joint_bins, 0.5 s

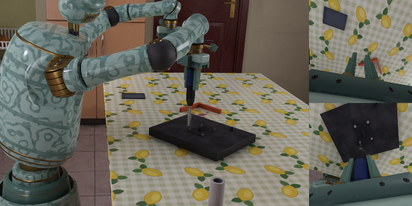R joints 127 25 -91 86 -115 122 -14, 568 -109 212, 0 0 -100, 57 -82 0, 31. L joints 142 54 -111 83 152 -125 -18, 571 380 231, 0 0 -100, 100 4 0, 20. Torso joints 158. Base. Camera 211 -1537 617, 15 94 -31, 99 -14 4

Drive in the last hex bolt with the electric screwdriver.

127 124 127 123 128 127 127 49 128 128 128 128 128 128 128 46 128 128 128 128
